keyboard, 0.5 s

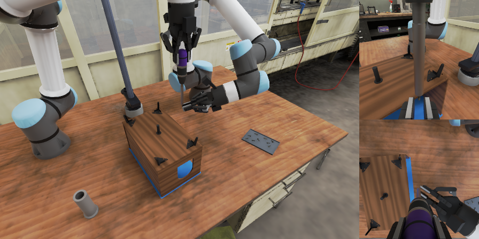R 4 216 592, 0 100 1, 86 -1 50, 34. L 30 418 592, -93 37 1, 1 0 100, 12. Camera 1394, -1 64 77, 100 2 0

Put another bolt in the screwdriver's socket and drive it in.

R> a66 r11 w30 x10 L> d63 f10 w1 k4 e5 l6 x3
